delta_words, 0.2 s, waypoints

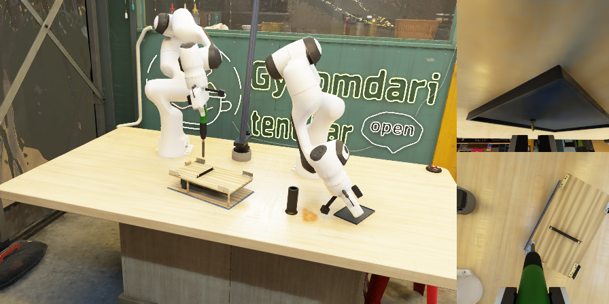R -91 412 1613, 24 97 -3, -12 0 -99, 30. L 495 686 1293, 59 81 3, -5 -1 100, 9. Camera 717, 1 34 94, 100 -3 0

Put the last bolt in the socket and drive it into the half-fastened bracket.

R up 1 close 30 L right 2 down 6 tipaway 0 open 1
